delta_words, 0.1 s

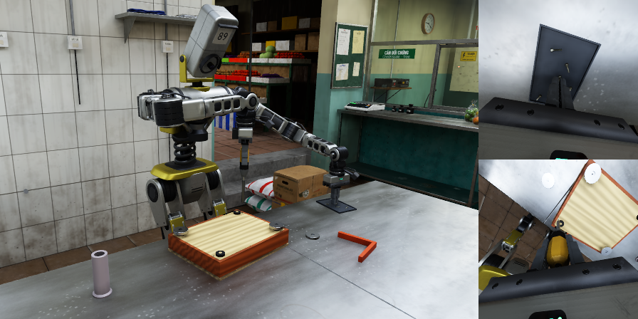R 25 332 1286, -1 100 0, -1 0 -100, 31. L 420 568 1528, 0 100 0, -86 0 -51, 2. Base. Camera 587, 0 25 97, 100 -2 0

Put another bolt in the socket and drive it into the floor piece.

R right 32 up 22 away 1 tipaway 0 close 31 L left 12 up 29 near 12 cw 5 close 1 B500500500
